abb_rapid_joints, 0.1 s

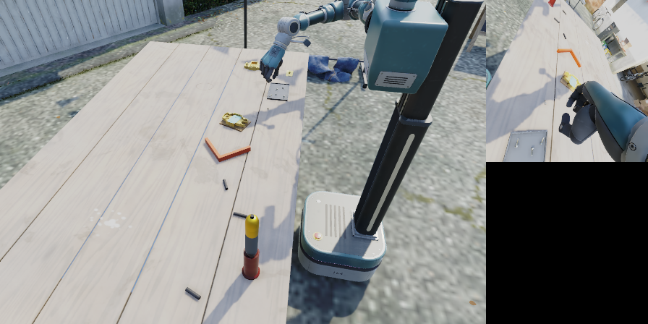R joints 36 75 -49 122 85 -51 -30, 427 -196 878, 10 -5 -99, 40 92 0, 5, tips 17 32 106, 18 62 108, 7 44 74, -10 40 66, -21 39 60. Torso joints 677. Base. Camera 310 1013 1538, 14 -71 -69, -98 -19 -1
MoveAbsJ [36.0,74.7,-49.4,121.8,84.9,-50.6,-30.4], vmax, fine, tool0;
g_MoveTo 5.3;
Set_thumb [17.5,32.5,106.5];
Set_index [18.0,61.7,108.2];
Set_middle [6.5,43.8,73.9];
Set_ring [-9.6,40.0,66.0];
Set_little [-21.0,38.9,59.9];
Set_torso [677.3];
Set_base [0.0,0.0,0.0];

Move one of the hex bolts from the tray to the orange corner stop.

MoveAbsJ [37.2,71.4,-49.6,117.5,92.6,-55.6,-44.4], vmax, fine, tool0;
g_MoveTo 5.2;
Set_index [17.5,61.5,108.4];
Set_middle [5.7,44.2,73.5];
Set_ring [-9.7,40.2,65.1];
Set_little [-20.7,38.8,60.0];
Set_base [0.0,-0.1,0.0];
